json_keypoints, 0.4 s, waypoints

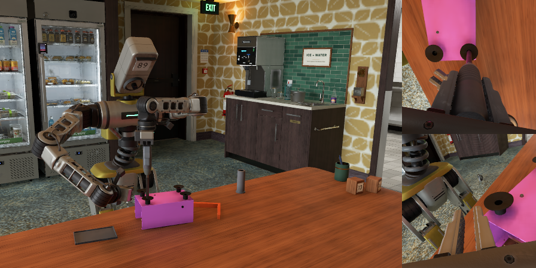R 345 -123 900, -68 70 -22, 73 68 -9, 14. L 437 -80 1034, 0 -1 -100, 91 -42 0, 32. Base. Camera 1692 -629 1411, -83 52 -20, 53 85 2
{"right": {"points": [425.8, -207.6, 926.4, 332.1, -134.9, 901.3, 357.0, -111.8, 898.2]}, "left": {"points": [437.7, -78.8, 1154.1, 460.8, -91.3, 1034.1, 413.8, -69.4, 1034.0]}, "base": [0.0, 0.0, 0.000]}

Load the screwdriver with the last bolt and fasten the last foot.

{"right": {"points": [426.7, -206.8, 926.4, 332.7, -134.7, 901.0, 357.4, -111.5, 898.0]}, "left": {"points": [438.6, -78.9, 1177.9, 457.5, -90.1, 1058.1, 419.3, -72.3, 1057.8]}, "base": [-0.6, 0.0, 0.000]}
